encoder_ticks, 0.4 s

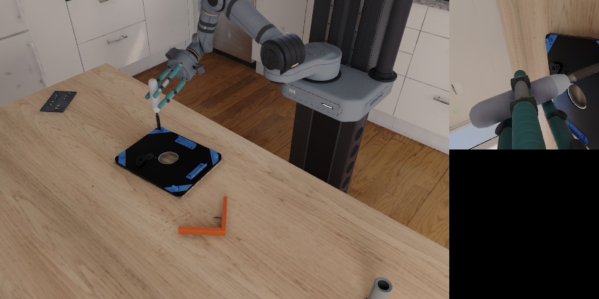R joints 15 82 62 97 39 96 -128, 447 -374 929, 94 17 -30, -16 -54 -83, 45. Torso joints 738. Base. Camera 1122 573 1651, -56 -52 -64, -68 73 0
2217,2976,2751,3148,2497,3136,592,45,738,0,0,2048

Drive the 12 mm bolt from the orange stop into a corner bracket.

2218,2973,2756,3144,2499,3138,591,30,738,0,0,2048
